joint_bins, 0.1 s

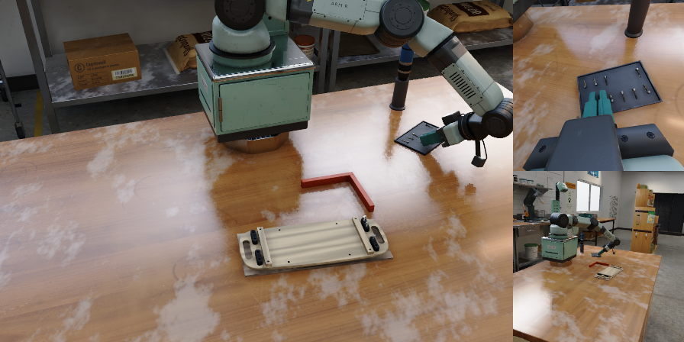R joints -70 92 -37 46 -120 -103 11, 196 424 786, -71 -30 -64, -39 92 0, 6. Camera 1178 -361 1541, -77 24 -59, 30 95 0

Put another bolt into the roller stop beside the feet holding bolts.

124 121 126 142 126 133 121 11
